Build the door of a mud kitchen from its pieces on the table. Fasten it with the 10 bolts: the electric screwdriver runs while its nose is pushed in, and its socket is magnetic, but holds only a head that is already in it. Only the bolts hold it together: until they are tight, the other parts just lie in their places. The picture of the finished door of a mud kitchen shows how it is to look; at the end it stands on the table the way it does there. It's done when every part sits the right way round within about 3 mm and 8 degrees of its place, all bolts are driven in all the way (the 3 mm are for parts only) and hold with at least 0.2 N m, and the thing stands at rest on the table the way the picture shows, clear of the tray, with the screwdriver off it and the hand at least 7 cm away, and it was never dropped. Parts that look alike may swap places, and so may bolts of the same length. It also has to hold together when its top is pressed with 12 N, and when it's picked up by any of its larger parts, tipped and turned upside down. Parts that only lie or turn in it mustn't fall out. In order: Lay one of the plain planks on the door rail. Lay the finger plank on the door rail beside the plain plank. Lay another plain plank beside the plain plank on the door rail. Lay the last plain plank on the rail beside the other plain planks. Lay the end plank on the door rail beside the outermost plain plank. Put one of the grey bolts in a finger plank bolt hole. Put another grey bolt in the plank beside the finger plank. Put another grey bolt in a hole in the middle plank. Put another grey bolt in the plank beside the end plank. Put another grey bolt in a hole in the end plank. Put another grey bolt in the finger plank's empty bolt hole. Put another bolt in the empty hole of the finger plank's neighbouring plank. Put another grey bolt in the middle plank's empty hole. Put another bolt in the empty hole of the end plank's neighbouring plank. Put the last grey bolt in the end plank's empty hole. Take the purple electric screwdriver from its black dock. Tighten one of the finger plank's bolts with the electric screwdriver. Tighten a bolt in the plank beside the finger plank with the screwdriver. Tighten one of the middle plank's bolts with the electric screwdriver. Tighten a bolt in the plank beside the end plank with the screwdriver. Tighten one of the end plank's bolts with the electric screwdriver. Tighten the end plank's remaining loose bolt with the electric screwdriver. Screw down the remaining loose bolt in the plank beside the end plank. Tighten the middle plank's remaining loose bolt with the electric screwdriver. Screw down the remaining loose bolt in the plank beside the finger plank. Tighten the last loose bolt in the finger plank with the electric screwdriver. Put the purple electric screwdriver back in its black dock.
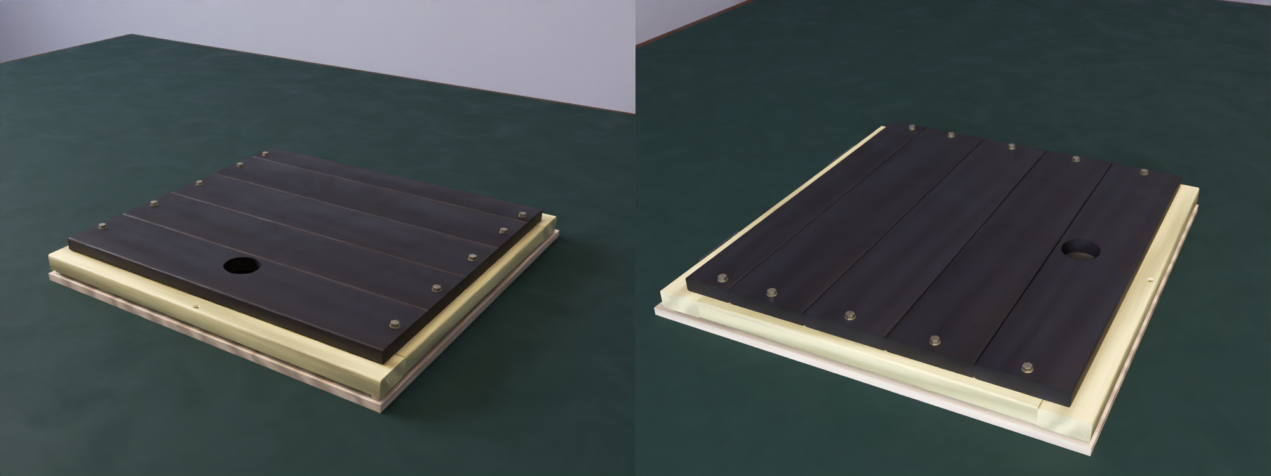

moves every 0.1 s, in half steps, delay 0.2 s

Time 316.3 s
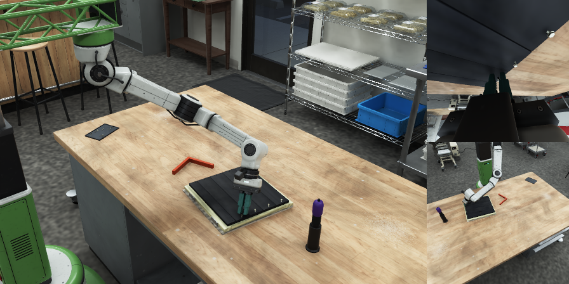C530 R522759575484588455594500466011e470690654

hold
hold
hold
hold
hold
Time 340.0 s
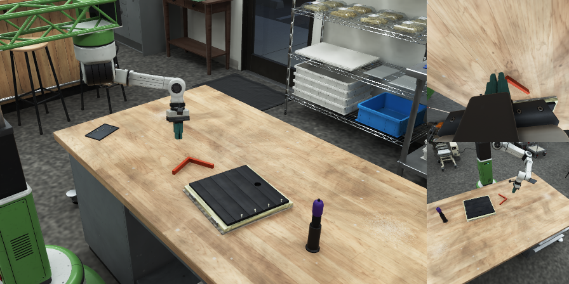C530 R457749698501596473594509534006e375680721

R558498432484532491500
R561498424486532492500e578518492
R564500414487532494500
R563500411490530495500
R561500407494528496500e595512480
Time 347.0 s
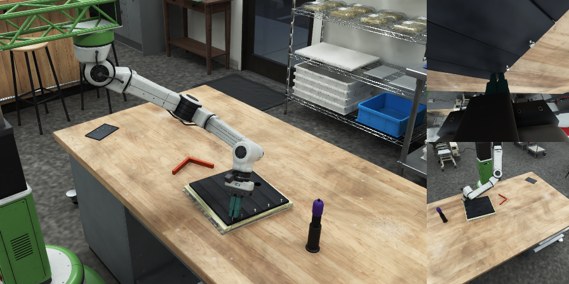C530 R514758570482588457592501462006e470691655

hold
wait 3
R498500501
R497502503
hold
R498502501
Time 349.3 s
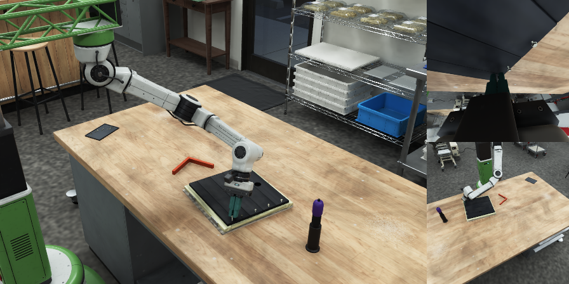C530 R513758570482588457592500462006e469691655

hold
hold
hold
hold
hold
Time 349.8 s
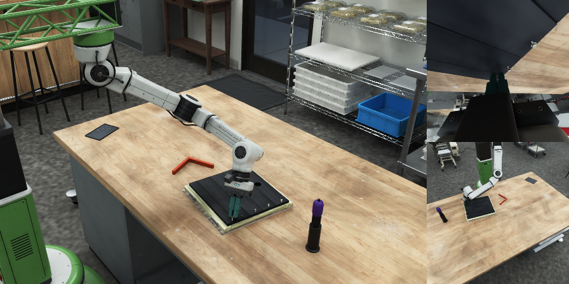C530 R514758570482588457592500462006e469691655

hold
hold
R500500500
R500502500
R500504500
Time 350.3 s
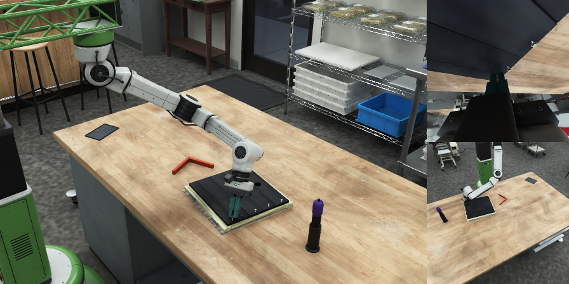C530 R514758570482588457592500462006e469691655

hold
R500500500500500500514
R500498500500500500505
hold
hold
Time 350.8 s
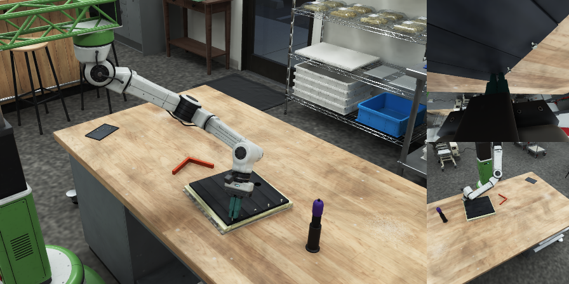C530 R514759570482588457592501462006e469691655

hold
hold
hold
hold
hold
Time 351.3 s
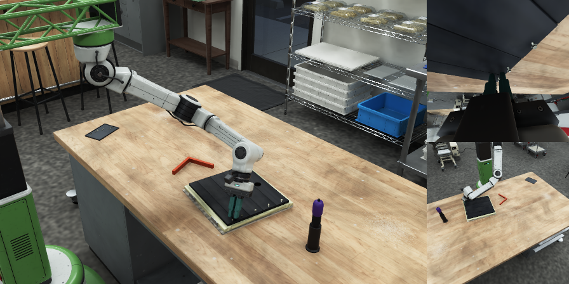C530 R514759570482588457592501462011e469691655

hold
hold
hold
hold
hold
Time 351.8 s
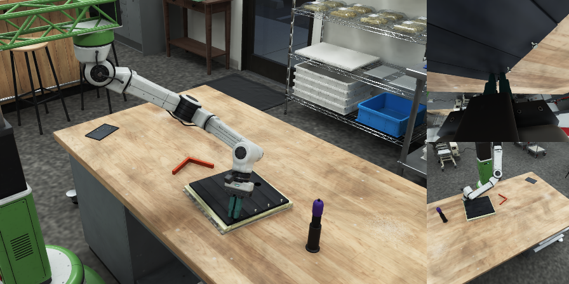C530 R514759570482588457592501462011e469691655

hold
hold
hold
hold
hold
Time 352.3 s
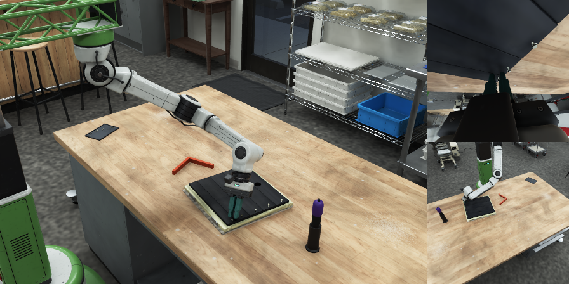C530 R514759570482588457592501462011e469691655

hold
hold
hold
hold
hold
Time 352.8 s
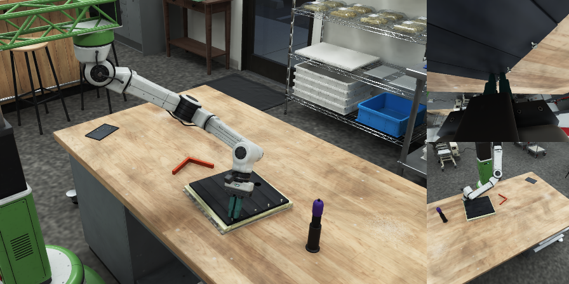C530 R514759570482588457592501462011e469691655

hold
hold
hold
hold
hold
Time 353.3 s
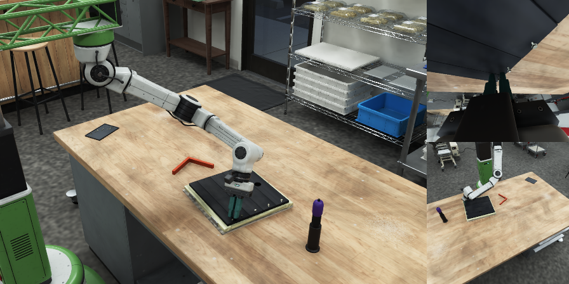C530 R514759570482588457592501462011e469691655

hold
hold
hold
hold
hold
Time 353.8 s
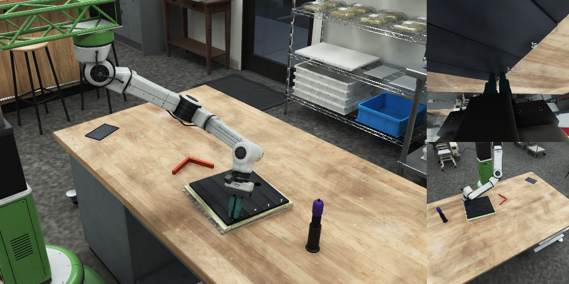C530 R514759570482588457592501462011e469691655

hold
hold
hold
hold
hold
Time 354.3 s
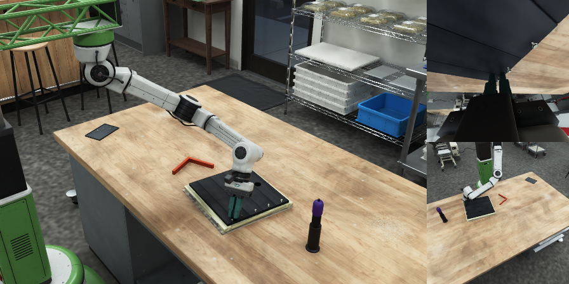C530 R514759570482588457592501462011e469691655

hold
hold
hold
hold
hold
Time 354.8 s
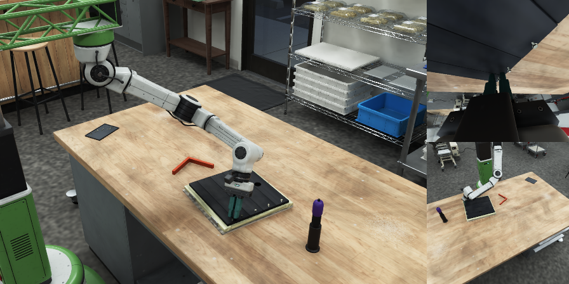C530 R514759570482588457592501462011e469691655

hold
hold
hold
hold
hold
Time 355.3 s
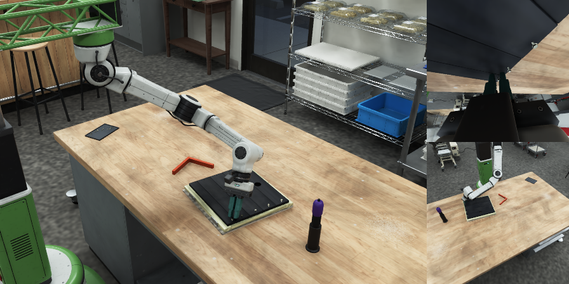C530 R514759570482588457592501462011e469691655

hold
hold
hold
hold
hold
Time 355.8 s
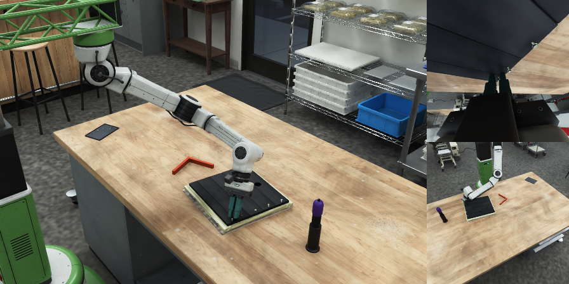C530 R514759570482588457592501462011e469691655

hold
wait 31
R497486503
R495464508502498499503
R479456529504492499500
R455466557508484499500e476492586
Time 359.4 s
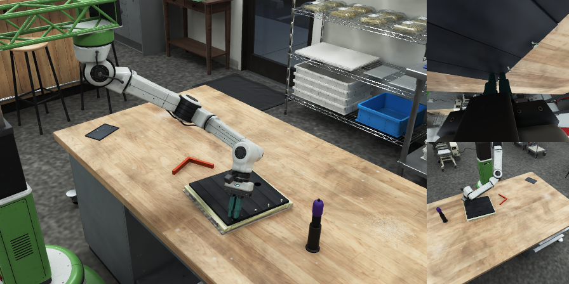C530 R513757570482588457592501462011e470690657

R439480578510478498500
R432492581513476500503
R427498580513474500496e449500592
R427498585513474500500
R430496588511476502500
